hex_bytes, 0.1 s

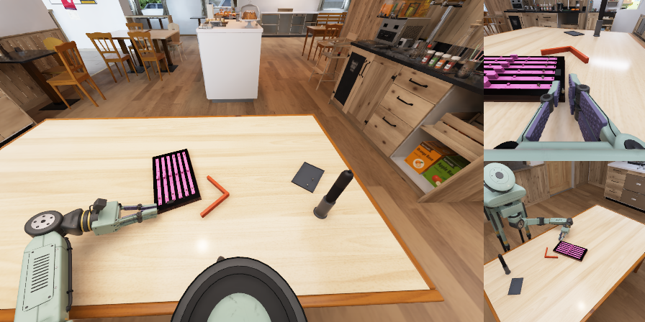R -316 520 276, 88 31 37, 39 0 -92, 15. Base. Head -2 45. Camera 557, 0 71 71, 100 0 0

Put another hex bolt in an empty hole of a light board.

7FA80080281B8007F7E8B800800800800800
